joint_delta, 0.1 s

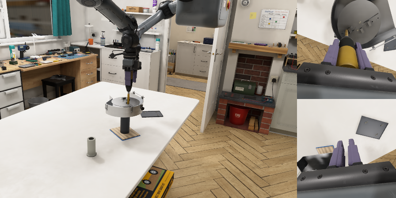R joints 75 36 -114 91 -58 -13 -7, 442 -216 243, 0 0 -100, -49 -87 0, 13. L joints 84 17 -116 113 -66 -16 19, 323 60 316, 0 0 -100, 25 -97 0, 36. Torso joints 687. Base. Camera -238 1133 652, 36 -87 -33, -91 -40 6

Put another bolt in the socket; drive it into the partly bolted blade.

R500510454513546493360496 L535500507522490527520491
